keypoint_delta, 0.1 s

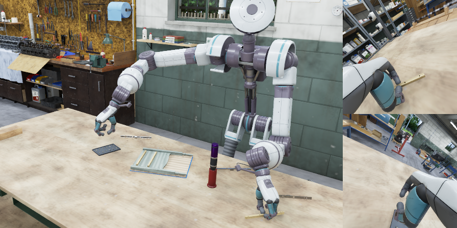R -359 704 1623, 0 100 0, -82 0 -58, 7, tips 24 39 133, 27 78 135, 9 54 93. L 421 829 1086, 1 100 -8, -33 8 94, 0, tips 24 -46 133, 27 -71 135, 9 -56 80. Base. Camera 1608, 1 33 94, 100 -3 0

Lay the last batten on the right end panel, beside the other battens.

R499501501497500497505500502t500500500i500500500m500500500 L485460519499499494497498493t500498499i500503499m500500500 B500500500
